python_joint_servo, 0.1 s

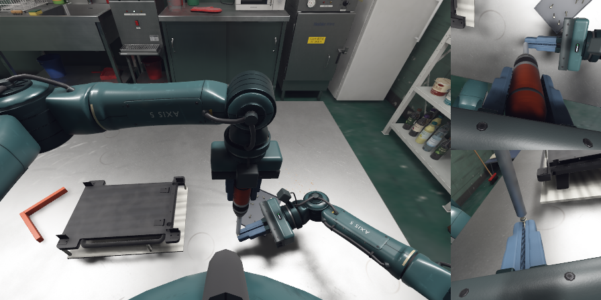R joints 24 33 -51 79 -59 68 -101, 362 -42 835, -25 93 -26, 97 26 0, 2. L joints 86 11 -85 104 -92 95 95, 360 -32 1026, 0 0 -100, 3 -100 0, 34. Torso joints 452. Base. Head 0 44. Camera 112 0 1384, 72 0 -69, 0 -100 0
right.servo_j([0.424, 0.573, -0.895, 1.372, -1.034, 1.187, -1.769])
right.gripper.move(0.002)
left.servo_j([1.508, 0.188, -1.487, 1.823, -1.612, 1.658, 1.658])
left.gripper.move(0.034)
torso.move(0.452)
base.move(0.000, 0.000, 0.000)
head.move(0.001, 0.767)

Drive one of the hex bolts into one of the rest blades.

right.gripper.move(0.004)
left.servo_j([1.505, 0.188, -1.491, 1.823, -1.616, 1.655, 1.658])
left.gripper.move(0.024)
